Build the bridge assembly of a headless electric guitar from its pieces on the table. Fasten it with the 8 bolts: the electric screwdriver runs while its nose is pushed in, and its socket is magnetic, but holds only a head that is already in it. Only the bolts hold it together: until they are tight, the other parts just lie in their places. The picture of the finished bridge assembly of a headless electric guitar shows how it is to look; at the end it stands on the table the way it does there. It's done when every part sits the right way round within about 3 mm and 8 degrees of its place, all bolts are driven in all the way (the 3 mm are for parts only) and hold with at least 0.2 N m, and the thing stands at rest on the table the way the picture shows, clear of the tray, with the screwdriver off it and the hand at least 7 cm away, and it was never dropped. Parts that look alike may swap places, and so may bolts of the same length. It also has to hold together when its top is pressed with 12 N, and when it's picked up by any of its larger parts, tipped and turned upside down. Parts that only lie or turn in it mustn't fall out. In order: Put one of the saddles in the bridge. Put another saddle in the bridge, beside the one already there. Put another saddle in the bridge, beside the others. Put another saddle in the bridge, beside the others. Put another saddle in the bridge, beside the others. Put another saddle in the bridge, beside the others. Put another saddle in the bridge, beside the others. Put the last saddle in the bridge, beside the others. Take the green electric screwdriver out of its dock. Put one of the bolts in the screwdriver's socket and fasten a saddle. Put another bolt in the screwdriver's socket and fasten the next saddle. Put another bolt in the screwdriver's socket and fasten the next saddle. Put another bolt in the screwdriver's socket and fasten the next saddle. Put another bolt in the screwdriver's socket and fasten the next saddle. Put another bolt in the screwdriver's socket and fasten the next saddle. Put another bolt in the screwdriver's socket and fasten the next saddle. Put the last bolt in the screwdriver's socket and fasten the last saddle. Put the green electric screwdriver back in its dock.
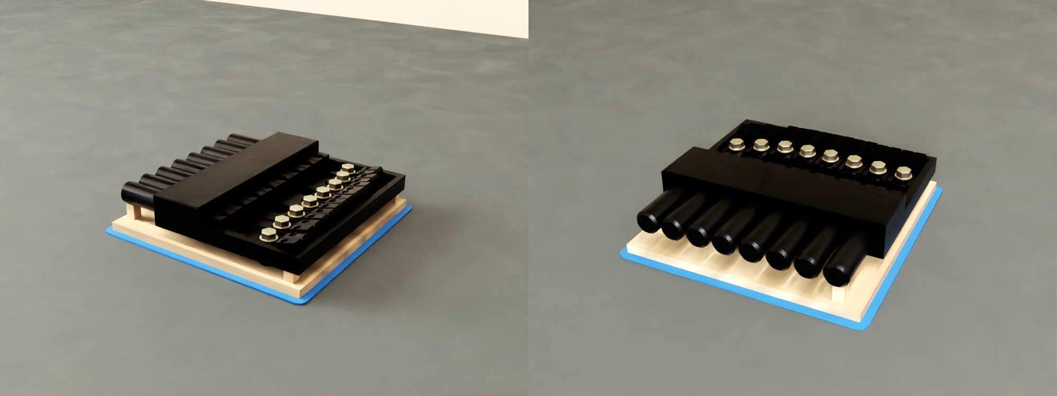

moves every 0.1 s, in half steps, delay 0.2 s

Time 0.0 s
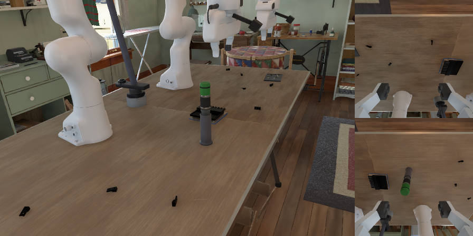C523 R533539462500600500451500413080e423457501 L598547575501600499451500413080e512458650

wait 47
L495512491500504500500
L489528481502510499460
L483540473503518498460
L485542472505528497460
L484544470508534498462
L484548470508536498500
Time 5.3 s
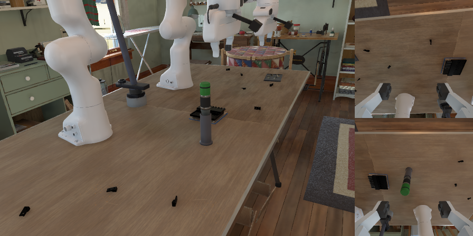C523 R533539462500600500451500413080e423457501 L595555569502600502437503422053e515459647

L484546470506538499500
L483544473506538499500
L481546472508538498500
L482548471509536499500
L487550471509536499500
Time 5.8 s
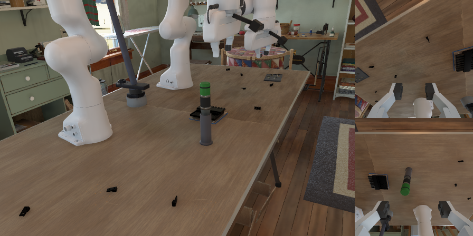C523 R533539462500600500451500413080e423457501 L590566562505600508416509447037e520461640

L490548471507536500500
L489550474508538502500
L491548477508538502500
L492550479510536501500
L492550479510536501500
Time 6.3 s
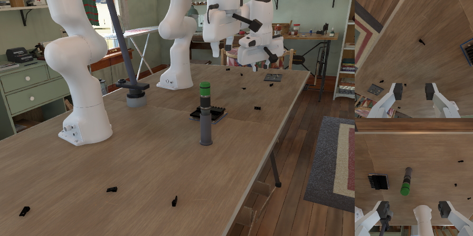C523 R533539462500600500451500413080e423457501 L587579555508599514403511480037e527467632

L489552481509536504500
L488554484509536504500
L489556486509536504500
L489556486511536503500
L493554488511536503500
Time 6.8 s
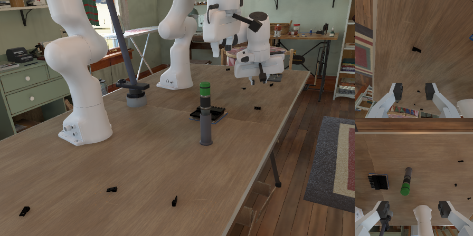C523 R533539462500600500451500413080e423457501 L585594550511597520401508515037e533473623

L496554489510536505500
L500554496510532505500
L501556502509528504500
L501554506505518501500
L503550510501508502500
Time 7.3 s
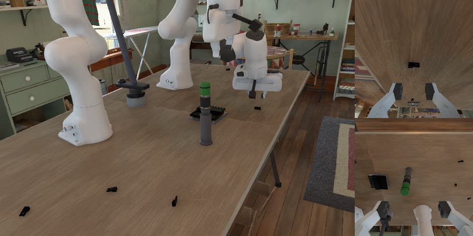C523 R533539462500600500451500413080e423457501 L584608548515595526411501546037e539482616

L501534506
L503514505500500500500
hold
hold
L500500500
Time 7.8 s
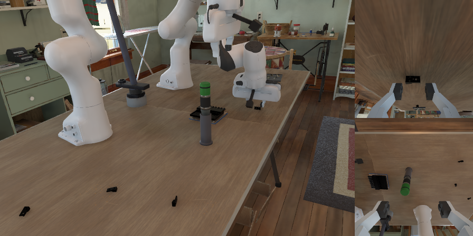C523 R533539462500600500451500413080e423457501 L584616549515595527413500549037e541486614

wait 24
L500504500
L504510502500502500500
L507516503
L505514504
L500510504
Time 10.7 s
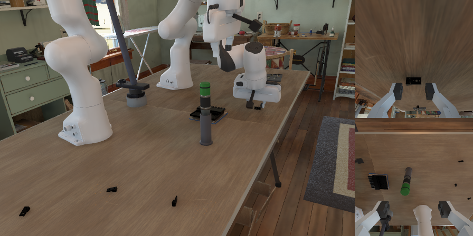C523 R533539462500600500451500413080e423457501 L585617549515595527413500550037e542487613

L499508503
hold
L500504500
L502502499502500499500
hold
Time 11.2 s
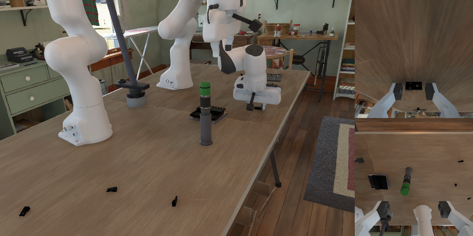C523 R533539462500600500451500413080e423457501 L585619550515595527413500550037e542488613

hold
hold
L500500500500500500485
hold
hold
hold
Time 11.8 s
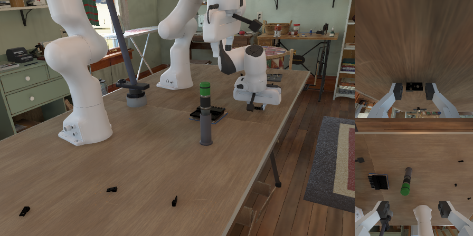C523 R533539462500600500451500413080e423457501 L585620550515595527413500550028e542488612

hold
hold
L500500500500500500490
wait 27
L500498500
L500490500
L500478500498498501500
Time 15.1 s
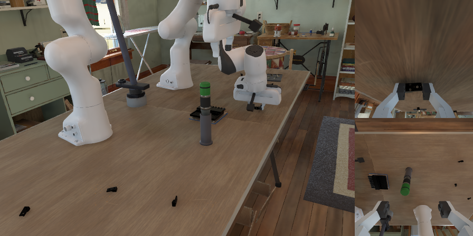C523 R533539462500600500451500413080e423457501 L585620550515595527413500550027e542488612

L499472498498494504500
L499474498500488507500
L499476498499482510500
L497476499498476513500
L497476499499470514500
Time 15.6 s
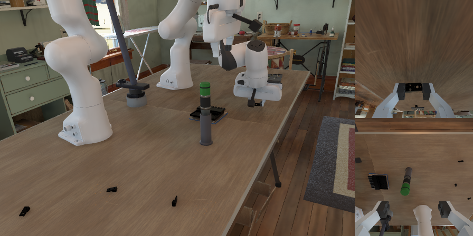C523 R533539462500600500451500413080e423457501 L585613550509596527409496542027e542485615

L496474498499466517500
L495472496501466518500
L498474497502466520500
L498474497504466519500
L496474498506466517500
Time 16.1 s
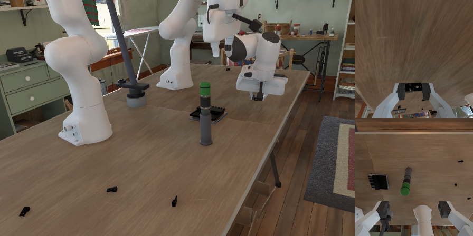C523 R533539462500600500451500413080e423457501 L584607549489596527403484517027e544484618

L494476494506466517500
L497476495507468519500
L497476495510468520500
L496474493511468519500
L494476494511468519500
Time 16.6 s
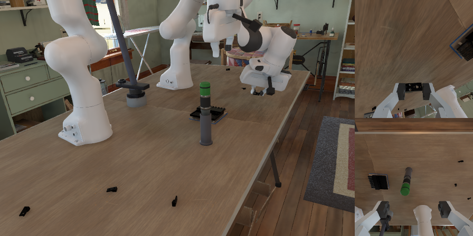C523 R533539462500600500451500413080e423457501 L583600548465590525407468485027e547486619

L494476494514470520500
L494476494514470520500
L494476494514470520500
R504494514 L494476494517472520500
R506486534499498498460 L496476493518472522500
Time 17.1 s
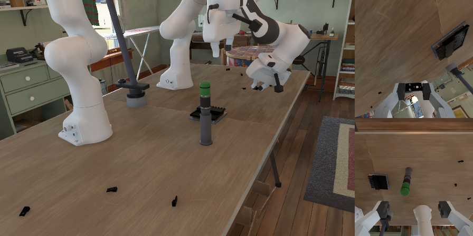C523 R533539462500600500451500413080e423457501 L581594547443580521422457454027e551490619

R514470557501496497460 L493476492520474521500
R517452571501494497460 L493474492520474521500
R521440581500492496460 L490474492520476521500
R522436583500490493469 L494476494521476523500
R522442587500488493500 L494476494522476522500
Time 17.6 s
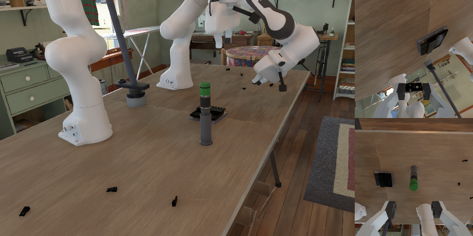C523 R536531475503600500454501411043e420456504 L579587545425564516446455429027e555496618

R524446593499486491500 L492478495523478523500
R524460598498484489500 L489476493523480523500
R525472599499482487500 L486478492523480523500
R526494601498480485500 L486478492523482523500
R528516600498478485500 L488480491524482525500
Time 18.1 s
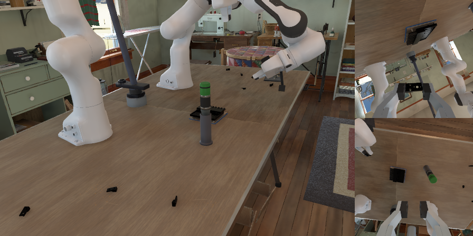C523 R542517499511599500466503406019e417456508 L577580543411545510472464411027e559502618

R525542592498478485500 L485480490527484526500
R525560583498480485500 L483480491527486526500
R525572572496482486500 L481482493526486524500
R527582563497484488500 L480486494524488525500
R525588553497486488500 L476490496522490522500
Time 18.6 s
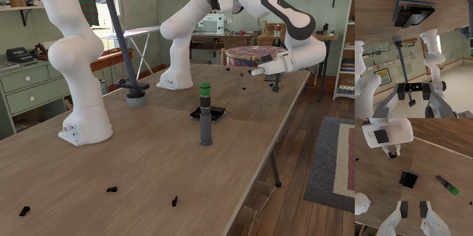C523 R549526524524597500485504401019e421457510 L573575540403523504492483402027e562506618

R521594546497488490500 L476496498519492519500
R519598540497490490500 L476498498513494513500
R521602531498492492500 L476506498508498509500
R522596524499494494500 L482504497
R522588517500496496500
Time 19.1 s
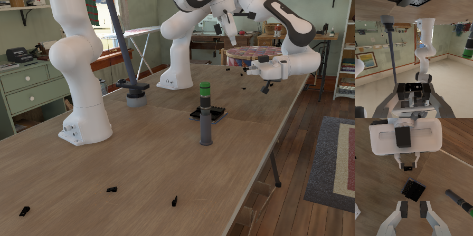C523 R555549537532595500496501400019e435460509 L566573539400506499501500400027e562507618

R520572509501496497500
R514556503
R509532499
hold
hold
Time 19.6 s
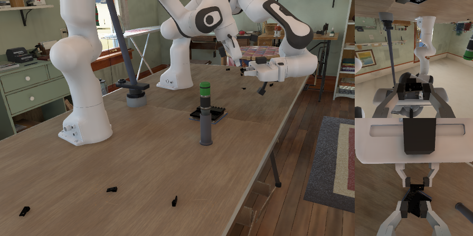C523 R560568541534594501500501400019e448465507 L565573539400505499501501400027e562506618

hold
L500500500502498499500
hold
L500500500500500500500
hold
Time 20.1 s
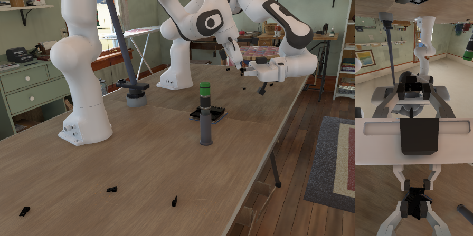C523 R560569541534594501500501400019e448465507 L565573539400505498502502400027e562506618

hold
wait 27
R503506501502502499500
R504512502502502496500
R504516502502502496500
R502512503
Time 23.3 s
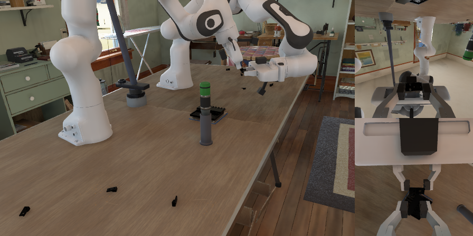C523 R561570541535594501499502400019e449465507 L565574539400505498502501400027e562506618

R503508501
R502504499
R501504497
R499504498
R500504500
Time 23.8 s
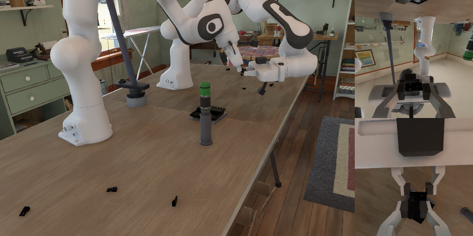C523 R561572541536593502498503400019e451466507 L565574539400505498502501400027e562506618

R503504501
hold
hold
hold
R500500500500500500490
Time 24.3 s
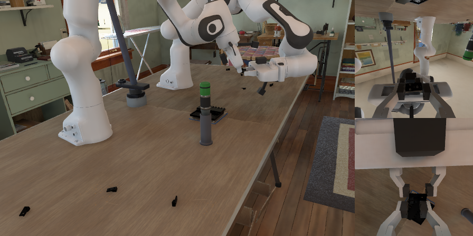C523 R562573541536593502498503400019e452466507 L565574539400505498502501400027e562506618

hold
hold
R499502498500500500497
hold
R500500500500500500497
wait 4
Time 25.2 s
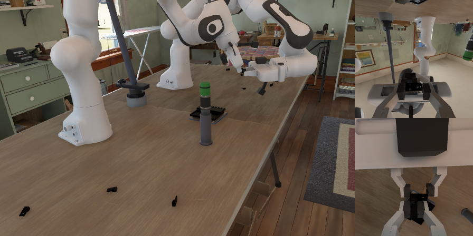C523 R562573541536593502498503400011e452466507 L565574539400505498502501400027e562506618

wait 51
L500500500500500500515
L500500500500500500509
hold
hold
hold
hold
hold
hold
R500500500
hold
R500496500 L507500500
R496484500 L524498502
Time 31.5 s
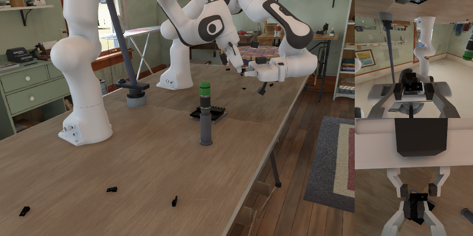C523 R562573541536593502498503400011e452467507 L565574539400505498502501400036e562506618

R491472501500498500500 L545500505502500499485
R486468499497490502500 L563504511508498493500
R480472498493484504500 L570504516512496488500
R476476496490476503500 L569504521518494484500
R474480492489468504500 L563506527524492478500
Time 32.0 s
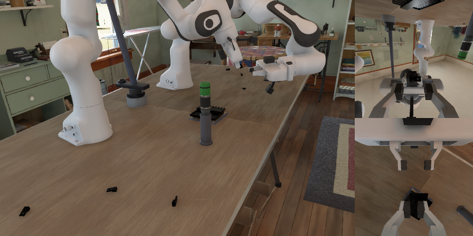C523 R559567541535594502505500400011e446464507 L577574541401510497504506400021e565512619

R472484489487464506500 L560506534528490476500
R469486488487464506500 L559504537527488475500
R468492486490466506500 L556510539527486475500
R468500486490466506500 L551510542525486476500
R468506486489464504500 L549514545525484476500
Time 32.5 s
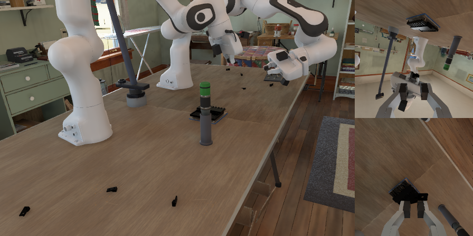C523 R551563538530595503537491407011e437460508 L594576550406532492517528406021e565508622

R468508486489464504500 L548516548525482476500
R468514486490464506500 L543512551525482476500
R471516487490464506500 L538514554523482477500
R473520486490464506500 L535518558523480477500
R476520487491464505500 L531522563523478477500
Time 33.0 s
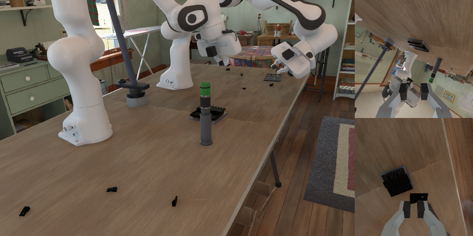C523 R543566534525597503566485427011e432459509 L606579563416553487539542419021e562498626

R477522488491466505500 L522522564523478477500
R478524490491466505500 L513520564522478478500
R480526491491464505500 L505520567520476476500
R480528491491464505500 L499518568519476477500
R480528491493464504500 L493518565519474477500
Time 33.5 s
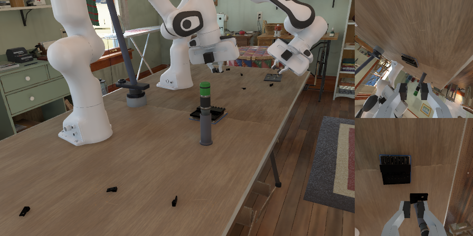C523 R537572531519598503588484455011e432459509 L611585581433572484564547439021e554485631

R482530490494464506500 L491522566517472478500
R484530489494464506500 L487524567515472479500
R485532490494464506500 L483528569515472479500
R487530494496464505500 L480526564515472479500
R489532497496464505500 L476524561513472478500
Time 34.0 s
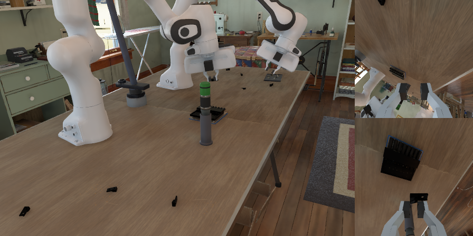C523 R532580529514599502598487489011e435460508 L608592599453586480585539466021e543473637

R489532497496462505500 L473522560513470478500
R490530495496462505500 L471524560511470479500
R490530495496464505500 L468524555508470479500
R490532495498464504500 L463528551506468480500
R492534495498462504500 L460530545506468480500
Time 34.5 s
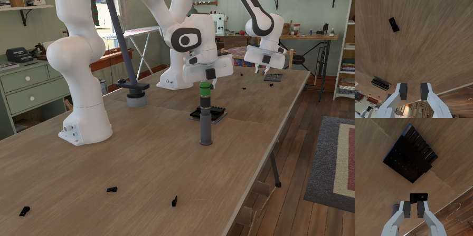C523 R529588527508600503597491524011e441461506 L601598615476595479597523495021e533465644

R495534496498462504500 L457532545505468481500
R496534498499464505500 L460532543503468482500
R495534499499464505500 L462536542503470482500
R493532497498462504500 L462542534502474485500
R493532497498462504500 L466548525500480488500
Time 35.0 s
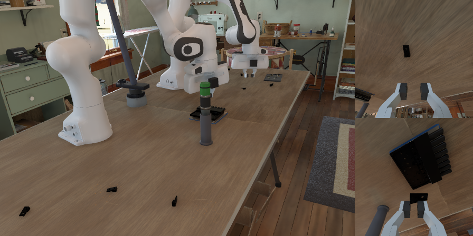C523 R527599527502600503580497560011e449465502 L590607628503598479596503528021e529463646

R496534498500464504500 L479550512501488495500
R496534498500466504500 L491546501
R497534499500472504500 L497528495
R498534501501480502500 L500510496
R498538501501490502500
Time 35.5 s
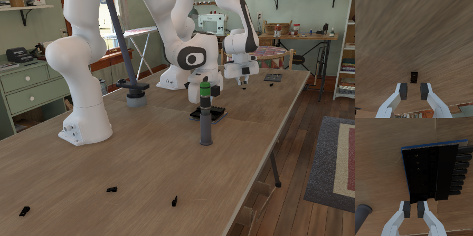C523 R526607526498600502559499581011e456469498 L585617631508598480594499535021e538469640

R498534501
R498520501
hold
hold
hold
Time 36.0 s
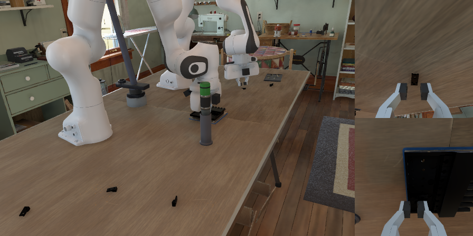C523 R526613526497600503556499583011e461473497 L586617631508598480594500535021e538469639

hold
R500500500500498500500
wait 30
R501500502
R503500501
R503502501
R502504499
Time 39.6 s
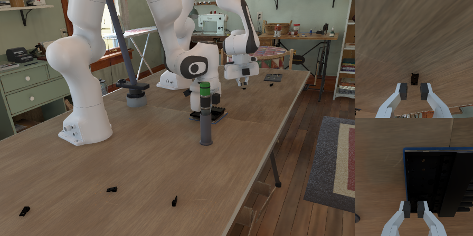C523 R526613526497600503555499584011e462473497 L586617631508598480594500535021e538469639

R500506500
R500506500
R498504501
R500504500
R500504500
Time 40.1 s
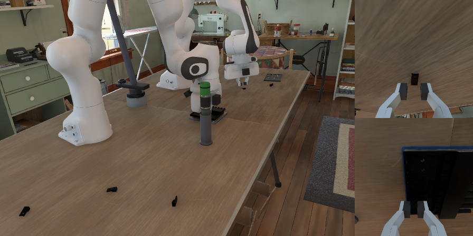C523 R526614526497600503555499584011e463474497 L586617631508598480594500535021e538469639

R500504500
R498502501
R498502501
R500504500
hold
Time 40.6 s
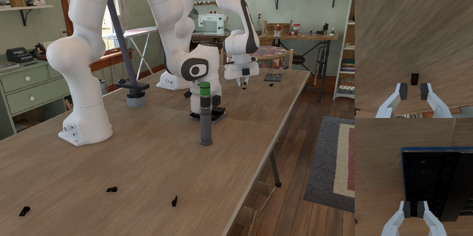C523 R526615526497600503555499584011e463475497 L586617631508598480594500535021e538469639

R500504500
hold
hold
hold
hold
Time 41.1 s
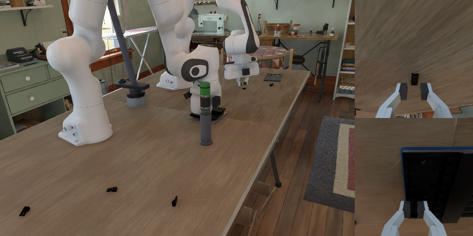C523 R526616526497600503555499584011e464475497 L586617631508598480594500535021e538469639

Re504506479
hold
hold
R500502500500500500500
R500500500
R500498500
